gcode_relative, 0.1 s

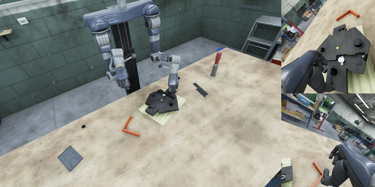R 443 -230 277, 32 0 -95, 86 -42 29, 20, tips 17 22 106, 17 71 108, 6 43 74, -10 40 66, -22 39 59. L 456 99 85, -3 0 -100, -75 66 2, 19, tips 16 -23 107, 17 -71 108, 6 -44 74, -10 -40 66, -22 -39 60. Base. Camera 1070 -433 829, -67 30 -68, 50 86 -12

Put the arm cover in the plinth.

T2 G91 G1 X-0.6 Y1.1 Z19.9 A0.1 B-0.7 C0.5 S19.0
